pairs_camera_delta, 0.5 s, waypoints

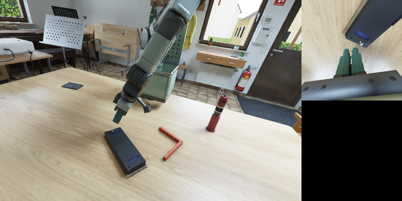R -145 80 596, -47 74 48, -17 46 -87, 8. Camera 458, 12 -87 -49

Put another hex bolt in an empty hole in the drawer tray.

position x=+18 y=+23 z=+4 rotation rx=+1.1 ry=-4.4 rz=+0.8 grip=-8
